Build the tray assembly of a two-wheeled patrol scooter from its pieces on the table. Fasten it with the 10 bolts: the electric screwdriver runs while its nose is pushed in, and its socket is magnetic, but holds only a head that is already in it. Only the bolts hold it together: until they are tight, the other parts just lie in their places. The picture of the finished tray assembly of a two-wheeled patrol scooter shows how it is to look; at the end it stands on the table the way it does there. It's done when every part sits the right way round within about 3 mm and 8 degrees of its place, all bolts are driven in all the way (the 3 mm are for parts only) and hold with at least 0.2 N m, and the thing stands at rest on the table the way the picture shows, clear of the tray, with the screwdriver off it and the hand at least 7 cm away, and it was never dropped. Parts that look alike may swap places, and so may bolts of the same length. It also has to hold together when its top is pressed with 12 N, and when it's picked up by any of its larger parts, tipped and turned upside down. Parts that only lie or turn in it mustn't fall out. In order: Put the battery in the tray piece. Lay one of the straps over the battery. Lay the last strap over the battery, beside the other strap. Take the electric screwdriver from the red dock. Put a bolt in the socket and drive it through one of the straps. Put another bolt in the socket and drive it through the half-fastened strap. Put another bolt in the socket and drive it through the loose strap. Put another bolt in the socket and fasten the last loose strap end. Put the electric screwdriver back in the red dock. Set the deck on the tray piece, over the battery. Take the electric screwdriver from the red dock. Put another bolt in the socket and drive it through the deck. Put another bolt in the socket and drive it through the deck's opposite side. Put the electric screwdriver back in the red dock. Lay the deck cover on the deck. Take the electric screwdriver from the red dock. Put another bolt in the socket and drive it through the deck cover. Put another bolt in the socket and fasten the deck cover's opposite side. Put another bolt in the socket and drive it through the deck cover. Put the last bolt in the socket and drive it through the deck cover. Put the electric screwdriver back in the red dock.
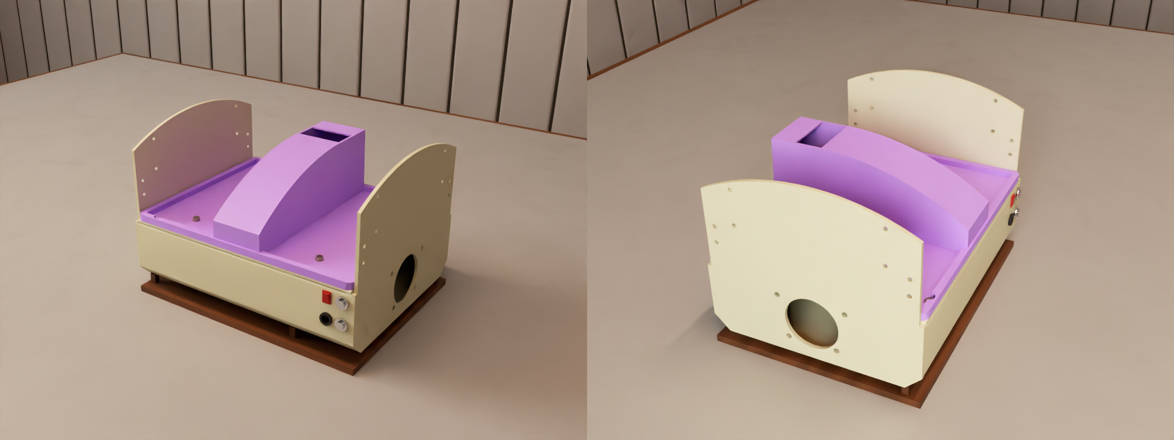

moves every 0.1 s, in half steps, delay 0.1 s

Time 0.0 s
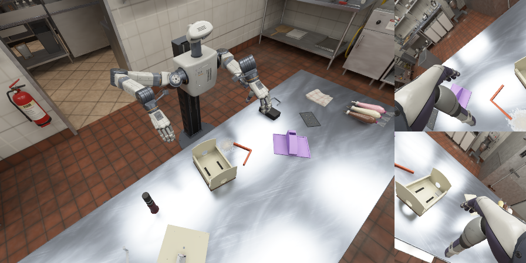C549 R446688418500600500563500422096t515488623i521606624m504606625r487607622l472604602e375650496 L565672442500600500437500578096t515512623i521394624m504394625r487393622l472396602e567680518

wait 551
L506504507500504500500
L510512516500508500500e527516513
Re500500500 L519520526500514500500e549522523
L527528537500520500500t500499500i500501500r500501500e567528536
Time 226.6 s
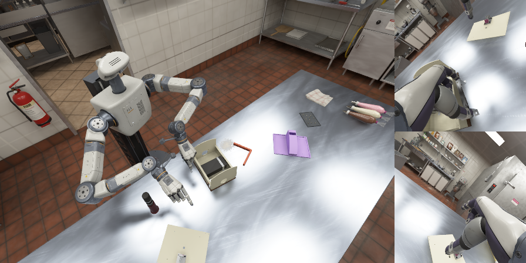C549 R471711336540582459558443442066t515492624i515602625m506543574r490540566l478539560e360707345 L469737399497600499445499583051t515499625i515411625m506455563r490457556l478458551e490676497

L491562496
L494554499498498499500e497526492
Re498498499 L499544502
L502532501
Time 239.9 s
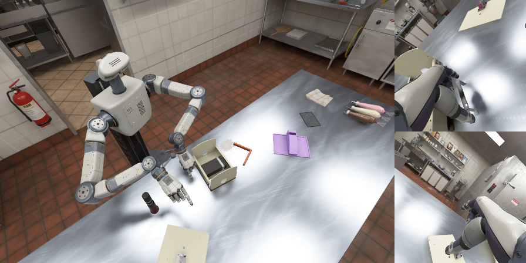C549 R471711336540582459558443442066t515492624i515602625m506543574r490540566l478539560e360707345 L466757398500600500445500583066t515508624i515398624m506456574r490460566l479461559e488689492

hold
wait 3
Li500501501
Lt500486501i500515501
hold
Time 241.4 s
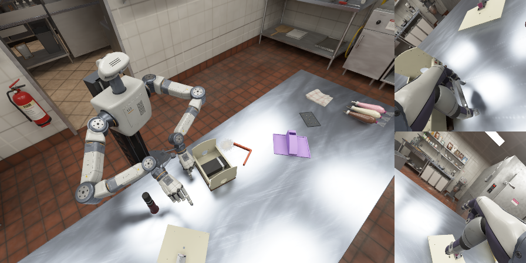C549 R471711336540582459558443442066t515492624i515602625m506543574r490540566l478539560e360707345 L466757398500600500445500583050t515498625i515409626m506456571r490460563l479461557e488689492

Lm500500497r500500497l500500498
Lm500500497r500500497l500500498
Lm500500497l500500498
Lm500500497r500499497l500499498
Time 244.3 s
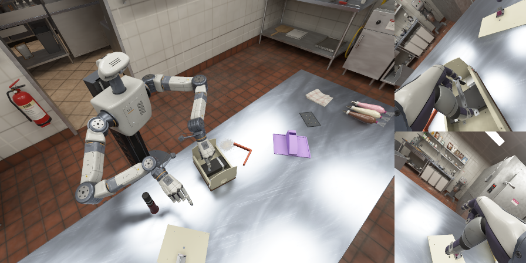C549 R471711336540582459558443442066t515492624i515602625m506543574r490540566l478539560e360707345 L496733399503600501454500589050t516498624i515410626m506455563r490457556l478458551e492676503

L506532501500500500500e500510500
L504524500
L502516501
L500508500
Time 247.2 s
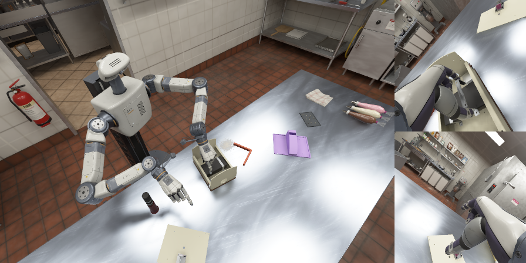C549 R471711336540582459558443442066t515492624i515602625m506543574r490540566l478539560e360707345 L497741399503600501454500589050t516498624i515410626m506455563r490457556l478458551e492681503

L500512496
L498512499
L499514502
L502518501
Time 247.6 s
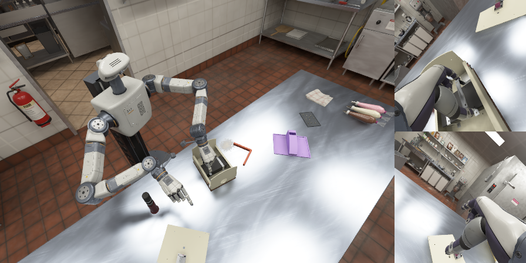C549 R471711336540582459558443442066t515492624i515602625m506543574r490540566l478539560e360707345 L497743399503600501455500589050t516498624i515410626m506455563r490457556l478458551e492682502

L502524501
L500528500
L498530499
L498526499
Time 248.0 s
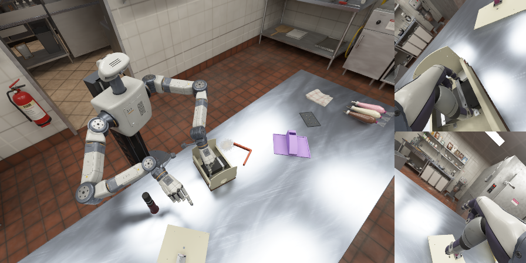C549 R471711336540582459558443442066t515492624i515602625m506543574r490540566l478539560e360707345 L497748399503600501454500589050t516498624i515410626m506455563r490457556l478458551e492685502

L500522500
L500512500
L500508500
hold
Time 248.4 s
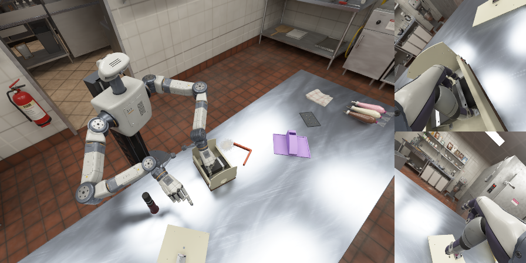C549 R471711336540582459558443442066t515492624i515602625m506543574r490540566l478539560e360707345 L497752399503600501454500589050t516498624i515410626m506455563r490457556l478458551e492687501

hold
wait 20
L502502501
L502504501501500498500
L502506501
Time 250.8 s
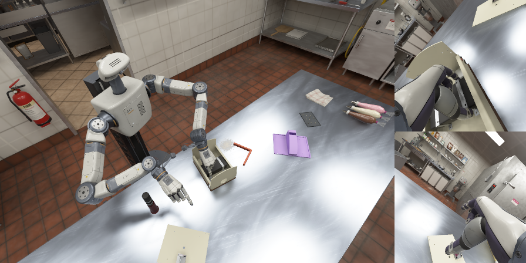C549 R471711336540582459558443442066t515492624i515602625m506543574r490540566l478539560e360707345 L497753399503600501454500589050t516498624i515410626m506455563r490457556l478458551e492688502

hold
L502504501
Lt500489501
L502504501
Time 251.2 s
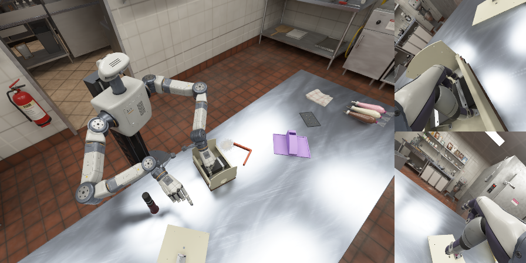C549 R471711336540582459558443442066t515492624i515602625m506543574r490540566l478539560e360707345 L497753399504600502455500589050t516498624i515410626m506455563r490457556l478458551e492688501

hold
Lt500488500i500511500
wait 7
Lt499488500
hold
hold
Li501511500
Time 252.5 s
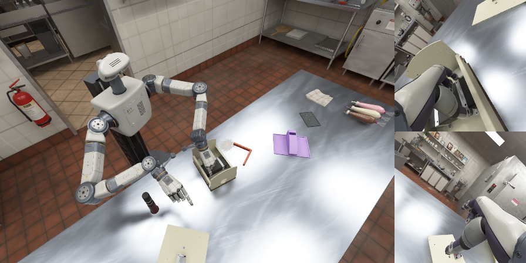C549 R471711336540582459558443442066t515492624i515602625m506543574r490540566l478539560e360707345 L497754399504600502454500589046t516495625i515413626m506455563r490457556l479458551e492688501

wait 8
Lt500494500i500506500
Lt500499500i500501500
Lt500502500i500498500
Lt500504500i500496500
Lt500509500i500490500m500501502r500501502l500501502
Lt500512499i500487499m500501506r500501505l500502505
Lt500508499i500491499r500501505l500503506
Lm500500506r500501505l500502505
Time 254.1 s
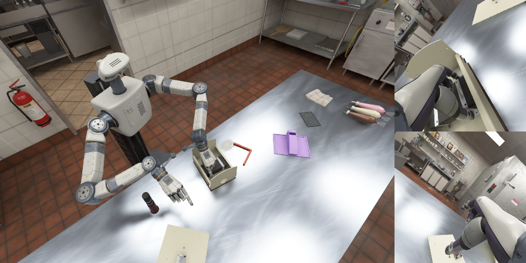C549 R471711336540582459558443442066t515492624i515602625m506543574r490540566l478539560e360707345 L497754399504600502454500589061t516505625i515401625m506456565r490458558l479459553e492688501

Lm500500506r500501505l500501504
Lr500501504
Lm500500503r500501503
Ll500500501
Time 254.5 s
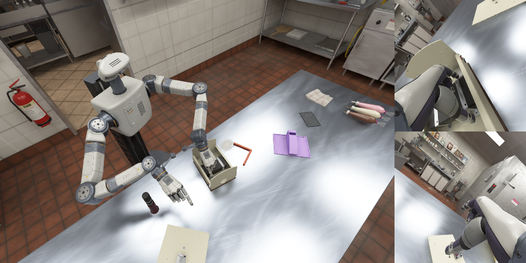C549 R471711336540582459558443442066t515492624i515602625m506543574r490540566l478539560e360707345 L497754399504600502454500589066t516508624i515398625m506456573r490459564l479461559e492688501

Lm500500501
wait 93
Rt500499500i501501500m500500507r500500502
Rt500498500i503502500m499508528r500497517l501498508
Rt500497499i505503499m498535546r498517545l500504531
Rt500497499m498559541r496549553l496532547
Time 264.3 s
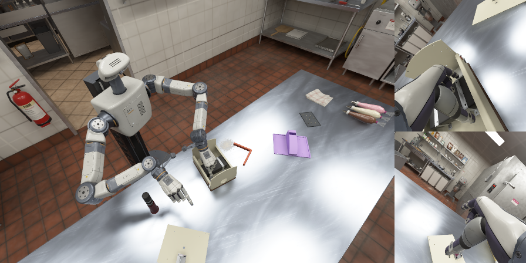C549 R471711336540582459558443442068t515490624i517603625m506543584r490538571l479538562e360707345 L497754399504600502454500589066t516508624i515398625m506456574r490460566l479461559e492688501

Ri503503499m499554522r497566536l491561534
Rm500529504r500545512l492556513
Rm500511500r501521499l496536495
Rm500504500r500510498l501514495
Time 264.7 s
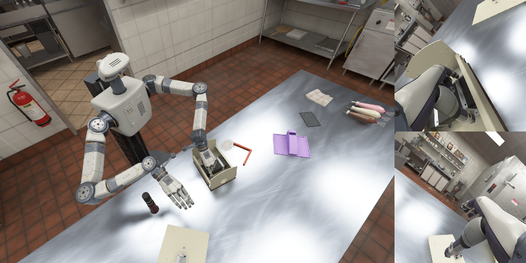C549 R471711336540582459558443442096t515488623i521602625m504602625r487597624l471590608e360707345 L497754399504600502454500589066t516508624i515398625m506456574r490460566l479461559e492688501

hold
hold
Rl500502499
hold
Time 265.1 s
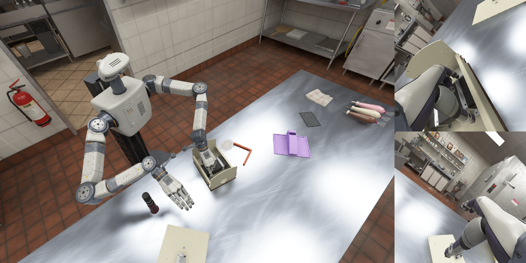C549 R471711336540582459558443442096t515488623i521603625m504606625r487607622l473602603e360707345 L497754399504600502454500589066t516508624i515398625m506456574r490460566l479461559e492688501

hold
hold
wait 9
R496500498505500503500 L500496500
R490500498510500507500 L500492500e500488500
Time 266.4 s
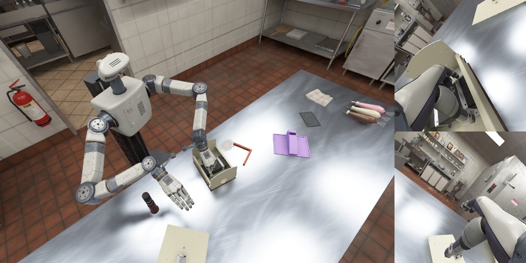C549 R471711336540582459558443442096t515488623i521603625m504606625r487607622l472604602e360707345 L497754399504600502454500589066t516508624i515398625m506456574r490460566l479461559e492688501

R483500494518500513500 L500484500
R475502493526500519500 L498474499
R467504491537498524500 L498464499
R460500490545496528500 L498452499
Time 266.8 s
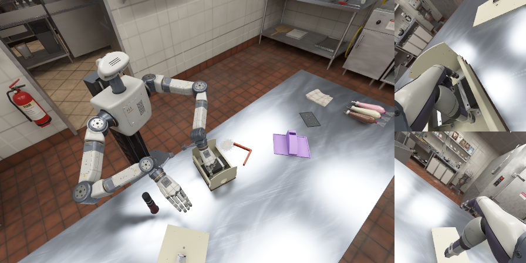C549 R466712335530592474564460434096t515488623i521603625m504606625r487607622l472604602e358702344 L497749399504600501454500589066t516508624i515398625m506456574r490460566l479461559e492685502

R455500488552494526500 L500442500
R453502487555492524500 L503438504500502500500
R454504485555490519500 L506434507498504499500e503462517
R454504485556488513500 L508432511494508499500
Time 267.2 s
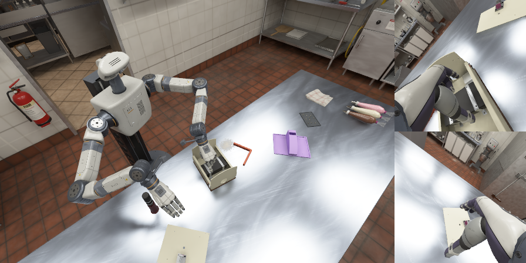C549 R457713334514599507570495429096t515488623i521603625m504606625r487607622l472604602e356699343 L497739399504600501455501589066t516508624i515398625m506456574r490460566l479461559e492680503

R454506485557486505500 L517432517489512499500
R451510486560486499500 L522438524487516500500
R450510485559486492500 L527446532485520499500
R449512487555488486500 L530458540480522500500
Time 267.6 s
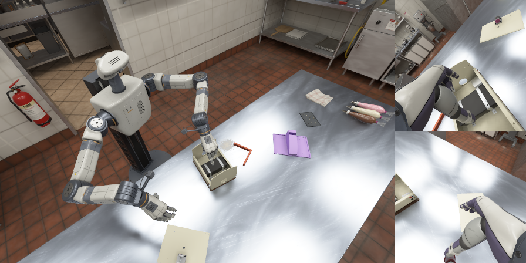C549 R446714333506587549577528442096t515488623i521603625m504606625r487607622l472604602e350698343 L501724402504600494463507593066t516508624i515398625m506456574r490460566l479461559e494675511

R447512486554490479500 L535470552478524501500
R448510489552492474500 L541480559478524501500
R449510491548494468500 L545486559480524500500
R449512491547498462500 L551490561480526500500
